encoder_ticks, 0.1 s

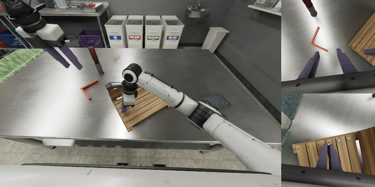R joints 54 -1 -61 84 57 -97 -34, 412 108 35, -6 26 -96, 97 24 0, 6. L joints 102 59 -82 94 93 -97 26, 513 329 255, 20 -4 -98, -17 -98 1, 56. Torso joints 308. Base. Head 2 51. Camera 146 2 511, 63 2 -78, 3 -100 0
2660,2038,1353,3003,2700,946,1657,6,3209,2716,1120,3119,3103,940,2345,56,308,0,0,2048,2067,2627

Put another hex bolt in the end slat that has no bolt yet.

2659,2038,1349,2998,2696,946,1657,0,3208,2715,1120,3118,3103,941,2344,56,308,0,0,2048,2066,2627
